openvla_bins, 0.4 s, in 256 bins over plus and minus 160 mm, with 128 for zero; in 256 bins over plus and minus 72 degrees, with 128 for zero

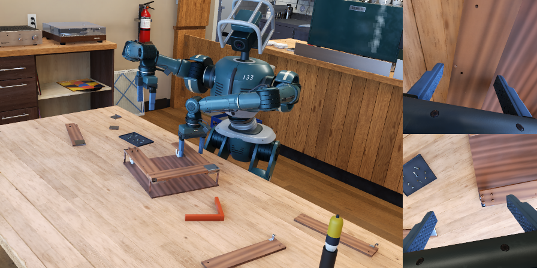R -229 -129 1816, -9 93 36, 50 35 -79, 110. L -43 76 1834, -8 93 36, -87 11 -47, 80. Base. Camera 803, 8 -93 -36

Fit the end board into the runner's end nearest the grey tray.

128 128 128 128 128 128 255 129 114 123 128 128 128 185 128 128 128
